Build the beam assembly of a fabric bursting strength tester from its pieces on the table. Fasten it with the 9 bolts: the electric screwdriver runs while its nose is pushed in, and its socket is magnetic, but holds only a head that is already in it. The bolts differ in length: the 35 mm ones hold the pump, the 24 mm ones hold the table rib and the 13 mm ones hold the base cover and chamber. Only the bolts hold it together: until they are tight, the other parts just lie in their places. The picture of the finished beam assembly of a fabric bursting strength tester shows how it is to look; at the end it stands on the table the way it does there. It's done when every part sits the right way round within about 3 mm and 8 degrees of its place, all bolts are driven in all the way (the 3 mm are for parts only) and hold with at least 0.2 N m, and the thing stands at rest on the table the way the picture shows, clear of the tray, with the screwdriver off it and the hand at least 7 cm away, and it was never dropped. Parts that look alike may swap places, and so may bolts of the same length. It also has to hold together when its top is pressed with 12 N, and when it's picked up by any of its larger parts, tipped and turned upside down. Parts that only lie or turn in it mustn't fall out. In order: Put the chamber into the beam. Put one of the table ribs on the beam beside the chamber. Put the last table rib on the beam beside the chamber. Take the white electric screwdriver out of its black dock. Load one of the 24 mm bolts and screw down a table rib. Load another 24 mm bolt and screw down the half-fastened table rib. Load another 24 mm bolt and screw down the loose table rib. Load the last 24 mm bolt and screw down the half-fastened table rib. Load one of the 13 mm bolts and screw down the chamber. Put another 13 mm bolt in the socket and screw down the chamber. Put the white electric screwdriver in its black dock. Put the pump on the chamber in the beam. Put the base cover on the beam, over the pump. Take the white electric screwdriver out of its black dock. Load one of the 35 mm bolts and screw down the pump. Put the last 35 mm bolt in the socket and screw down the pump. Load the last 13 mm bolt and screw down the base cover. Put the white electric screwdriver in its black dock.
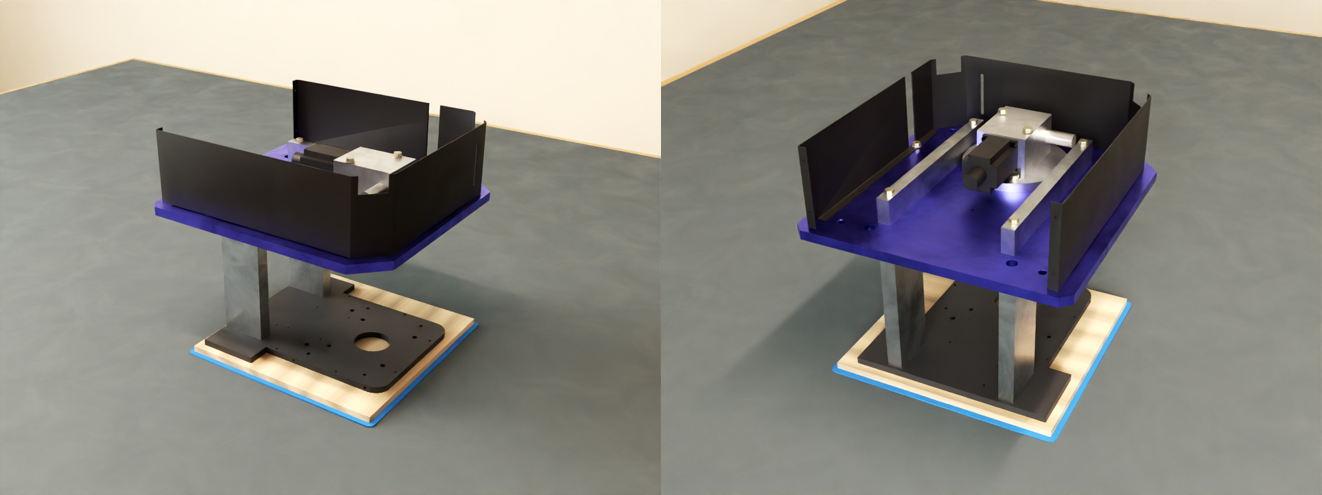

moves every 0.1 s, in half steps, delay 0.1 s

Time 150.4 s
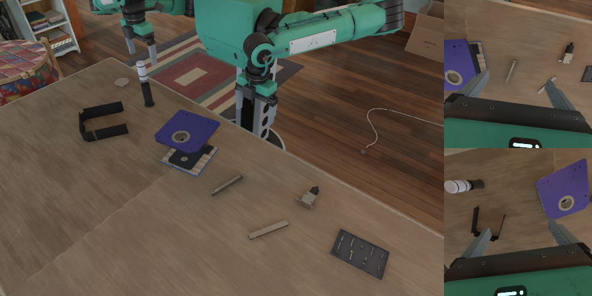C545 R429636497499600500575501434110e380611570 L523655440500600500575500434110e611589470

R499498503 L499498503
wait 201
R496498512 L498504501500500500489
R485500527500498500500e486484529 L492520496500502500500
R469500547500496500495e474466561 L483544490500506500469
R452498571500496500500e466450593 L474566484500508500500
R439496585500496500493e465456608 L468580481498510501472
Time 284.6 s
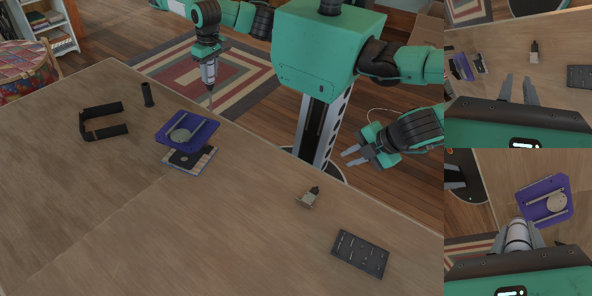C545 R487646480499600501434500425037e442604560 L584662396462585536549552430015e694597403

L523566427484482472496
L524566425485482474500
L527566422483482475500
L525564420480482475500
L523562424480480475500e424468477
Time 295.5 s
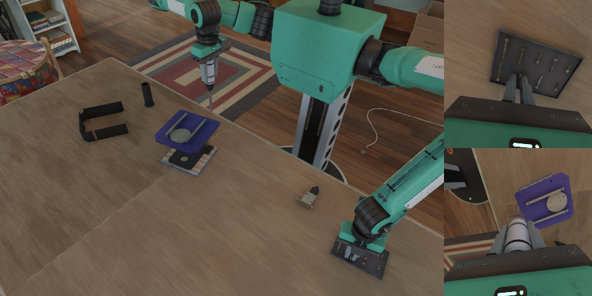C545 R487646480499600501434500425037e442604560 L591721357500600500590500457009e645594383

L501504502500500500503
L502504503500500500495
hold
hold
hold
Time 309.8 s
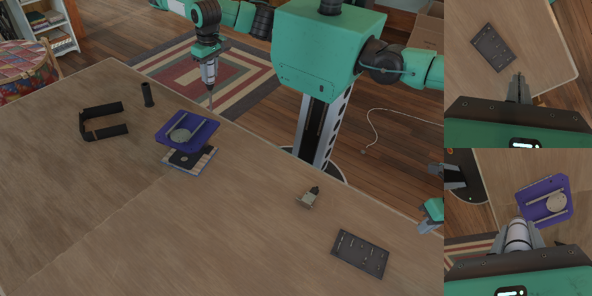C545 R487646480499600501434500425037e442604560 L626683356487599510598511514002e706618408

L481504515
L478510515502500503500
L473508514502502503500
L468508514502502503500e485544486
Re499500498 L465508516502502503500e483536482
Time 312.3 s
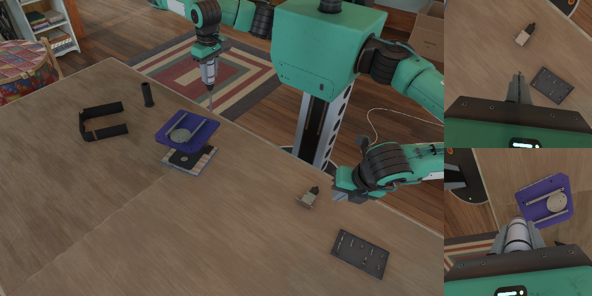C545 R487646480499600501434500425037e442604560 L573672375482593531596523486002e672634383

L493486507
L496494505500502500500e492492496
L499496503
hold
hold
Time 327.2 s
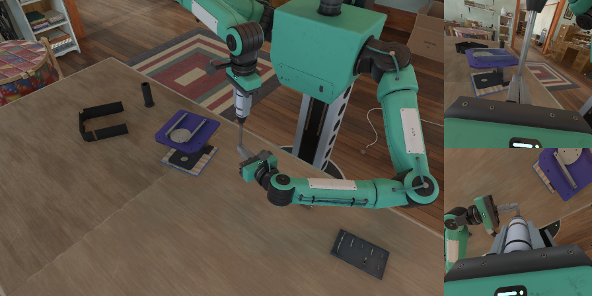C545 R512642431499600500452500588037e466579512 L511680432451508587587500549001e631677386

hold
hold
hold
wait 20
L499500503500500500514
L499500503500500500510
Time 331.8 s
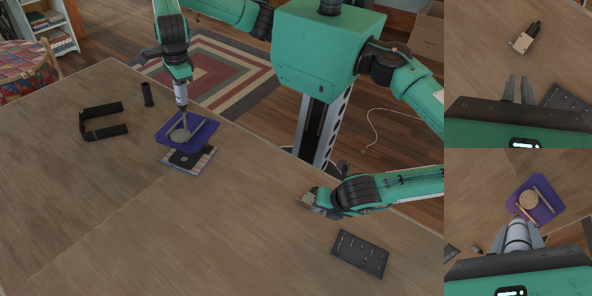C545 R466642447501600501452499588037e450588539 L571700382483592535594526479014e670649384

L590522429454532485496
L577518438459528486500
L560518450468522488500
L539522469477516491500
L519528485488508496500
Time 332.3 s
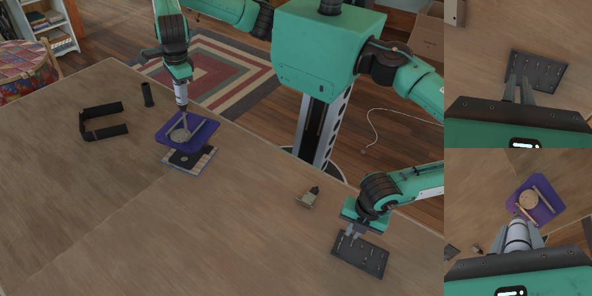C545 R466642447501600501452499588037e450588538 L591706365499600503587503451010e681644388

L507526496
L500514500499500498500
hold
L499496503
hold
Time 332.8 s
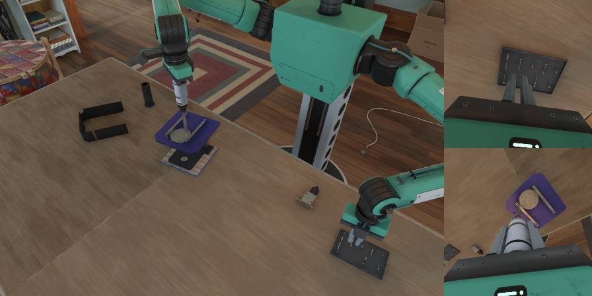C545 R466643447501600501452499588037e450588538 L593711364500600500586500449010e682645389

hold
hold
hold
hold
hold
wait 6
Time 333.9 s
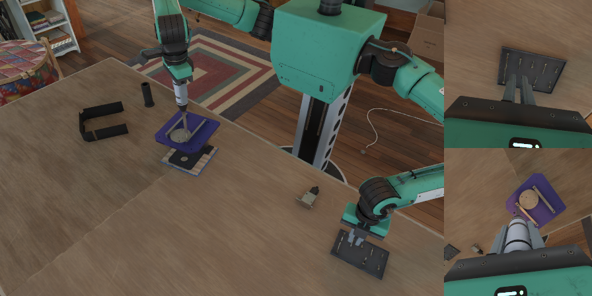C545 R466642447501600501452499588037e450588538 L593711364500600500586500449010e682645389

hold
hold
hold
hold
hold
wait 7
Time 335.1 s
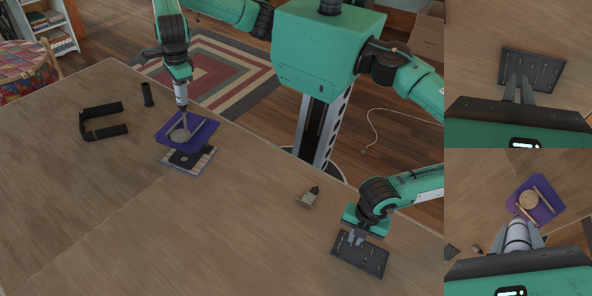C545 R466642447501600501452499588037e450588538 L593711364500600500586500449010e682645389

hold
hold
hold
hold
hold
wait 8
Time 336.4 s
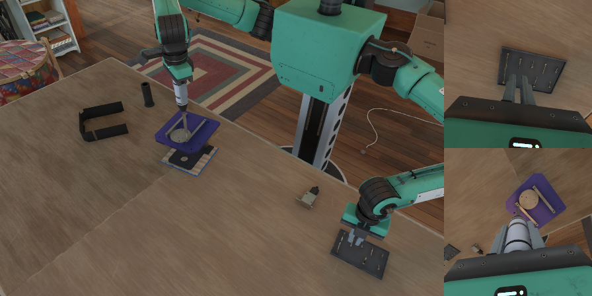C545 R466642447501600501452499588037e450588538 L593711364500600500586500449010e682645389

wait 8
R501500502 L504506509500502500500
R503506501 L512518521500504500500
R502508499 L513528523
R500504500 L508532516
L504530509
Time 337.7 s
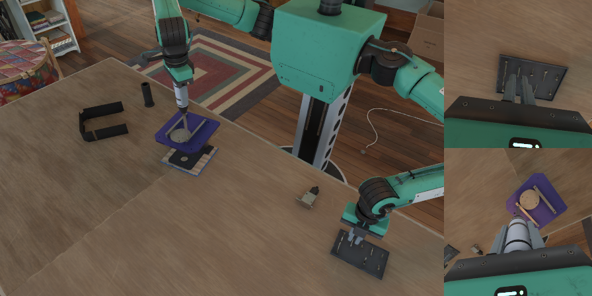C545 R467644446500600501452499588037e450588538 L595715367500600500585500448010e684646390

R499500503 L502522506
R499500503 L501514502
R501502504 L501508502
R499500503 L499506503
L499504503500502500503
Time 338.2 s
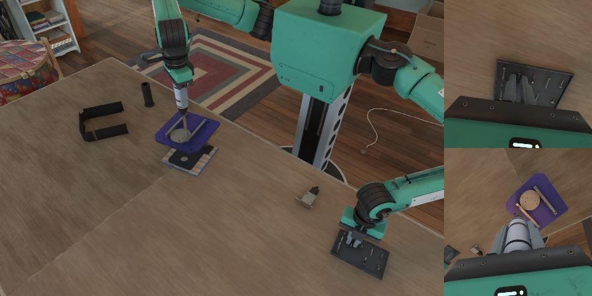C545 R466645446501600501452499588037e450589538 L595721367500600500585500448010e683647390

R501496502 L499502503500502500503
R502498503 L501500504498500501495
R502498503
R501498504 L501500502500500500493
hold
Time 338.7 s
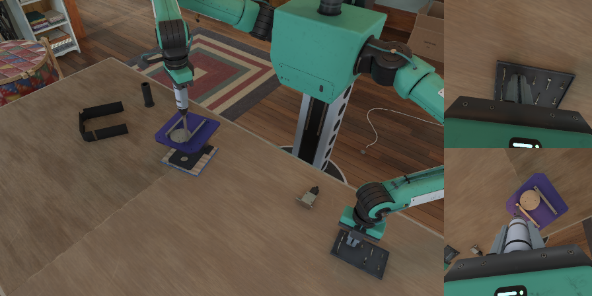C545 R466646446501600501452499588037e450589538 L595721368500600499585500447002e684647390

R500496500
L501500502
R501498502
hold
hold
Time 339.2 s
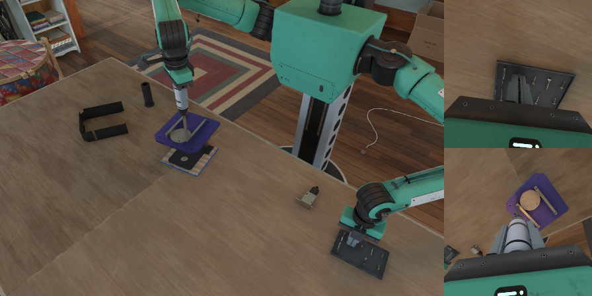C545 R466646446501600501452499587037e450589537 L595721368500600500585500447002e684647390

hold
hold
hold
hold
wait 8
R502500503 L501492502
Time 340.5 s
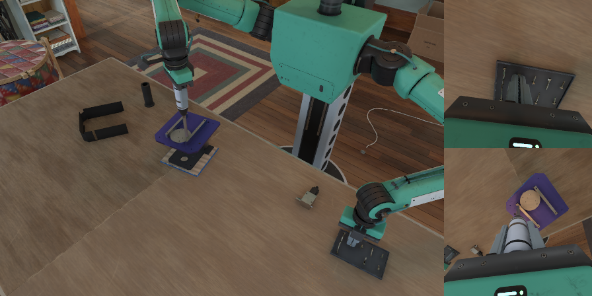C545 R466646446501600501452499588037e450589538 L595721368500600500585500447002e684647390

R502506503 L499474503503498501500
R501512504 L491458511507496503500
R501514504 L475450524512490504500e486490490
R499512503 L459454535519486507500
R499508503 L444466543526482509500
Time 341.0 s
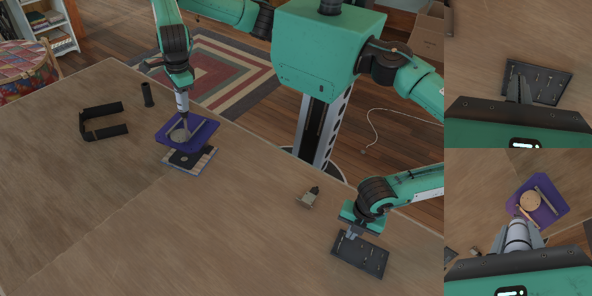C545 R467649446500600501452499588037e449590538 L591713371497600506587505452002e683646390

R501508502 L439476549528480510500
R501510502 L438476552530478509500
R499510503 L438476552530478509500
L440478550531478510500
L440482550530480509500e469512487
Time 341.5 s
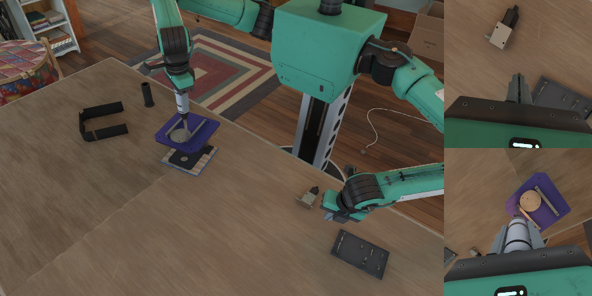C545 R467650446500600501452499587037e449591537 L576707383486594530594523473002e675649386

L440482550532480508500
R498506501 L437480550531482506500
L439478549532482505500
L438476552532482505500
L440474550532482505500
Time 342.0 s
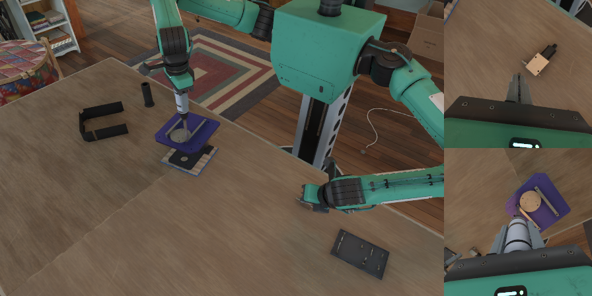C545 R466650446501600501452499587037e449591537 L559702396474581552595532498002e666653383

L439472553534484504500
L440472550534484501500
R501508502 L439472546534484501500
L439474546534486501500
R501508502 L440474548534488501500e456524499
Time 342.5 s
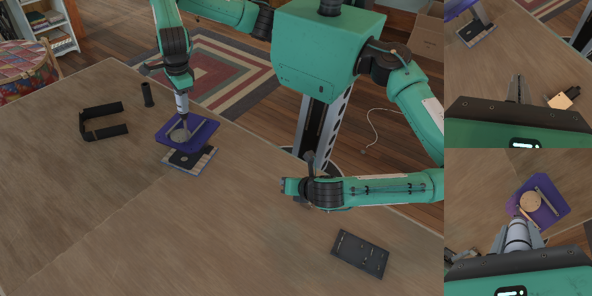C545 R466650446500600501452499588037e449592537 L543695409464562570593530521002e657660382

L440472548536488500500
L442470547535488498500
L442470547537490497500
L443468544535492498500
L445470544535492498500
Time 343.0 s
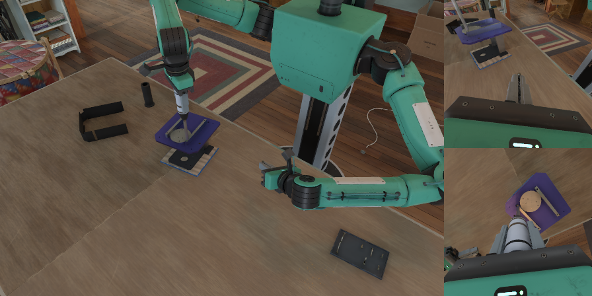C545 R466651446500600501452499587037e449591537 L528688421457537582590519539002e645667382

L445474544537492497500
L445476544537492497500
R501508502 L451478538532492498500e459530514
L461480529523494499500
L476486518514496500500
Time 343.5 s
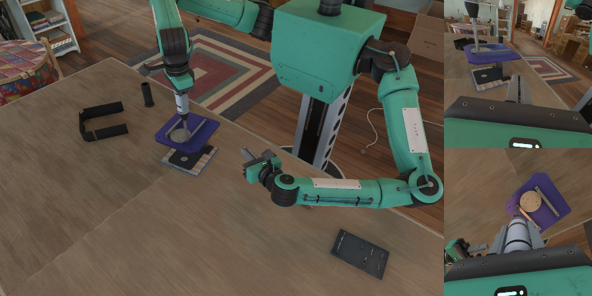C545 R466651446501600501452499587037e449591537 L514681431452512587588503548002e634677386

hold
L499498503
L501498502500500500500
hold
hold
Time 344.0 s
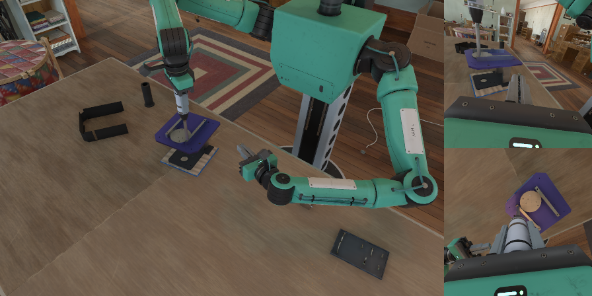C545 R466651446500600501452499587037e449591537 L512680433451508587587501549002e631678387

hold
hold
hold
hold
hold
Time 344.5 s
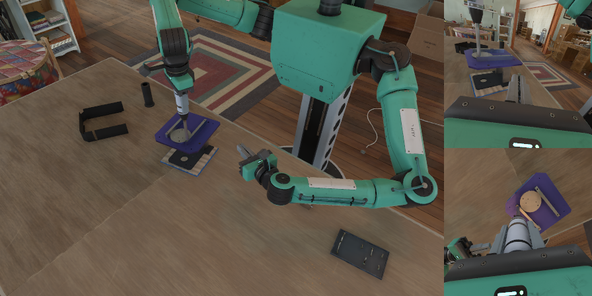C545 R466651446501600501452499587037e449591537 L511680433451508587587501549002e631678387

hold
R501506502
R501508502
hold
hold
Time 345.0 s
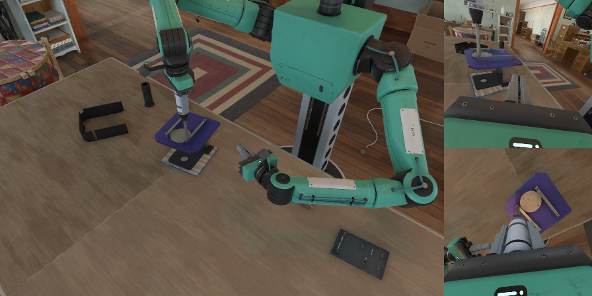C545 R466651446501600501452499587037e449592537 L511680433451508587587501549002e631678387

R501508502
hold
hold
hold
R501508502
